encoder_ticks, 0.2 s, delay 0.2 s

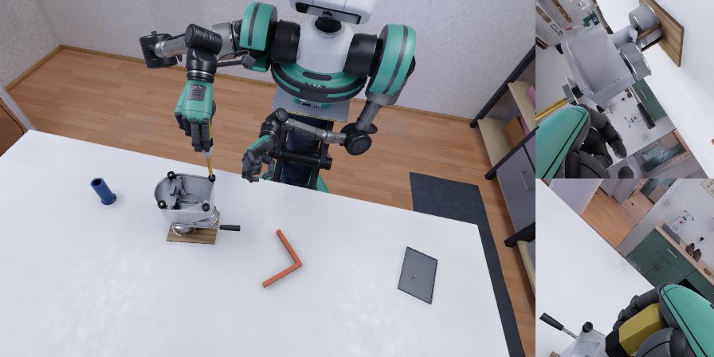R joints 75 69 -40 128 67 -86 42, 481 -228 346, 16 0 -99, 98 14 16, 26, tips 14 24 124, 24 65 125, 7 64 125, -10 44 56, -22 42 51. L joints 16 -2 -65 113 121 70 151, 431 -93 171, 85 50 -19, -50 87 4, 2, tips 17 -34 106, 19 -60 107, 7 -44 74, -10 -41 66, -21 -39 59. Torso joints 233. Base. Camera 925 -1 851, -60 -9 -80, -22 97 5
2905,2827,1598,3499,2815,1072,2525,26,14,24,124,24,65,125,7,64,125,-10,44,56,-22,42,51,2230,2029,1303,3328,3420,2843,3769,2,17,-34,106,19,-60,107,7,-44,74,-10,-41,66,-21,-39,59,233,0,0,2048

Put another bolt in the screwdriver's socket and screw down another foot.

2906,2827,1599,3499,2817,1070,2525,11,18,52,115,21,48,119,7,54,121,-10,44,55,-21,42,50,2229,2029,1303,3329,3421,2843,3768,2,17,-34,106,19,-60,107,7,-44,73,-10,-41,66,-21,-39,59,233,0,0,2048
